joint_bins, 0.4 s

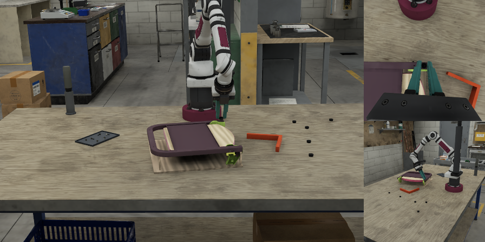R joints -13 40 102 -20 81 -19, 282 79 92, -50 -6 -87, -11 99 0, 15. Camera 2108 45 635, -95 -6 -29, -5 100 -3

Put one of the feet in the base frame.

128 130 128 129 126 129 40
